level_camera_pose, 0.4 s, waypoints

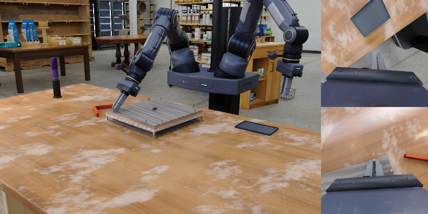R -187 359 1269, -51 78 -36, -56 0 83, 6. L 501 285 1234, -6 100 6, -18 -7 98, 13. Base. Camera 431, 0 27 96, 100 0 0
R453590567449578464444500583006 L625571558494600506482493598013 B500500500

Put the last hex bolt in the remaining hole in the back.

R453590567448578464444500583000
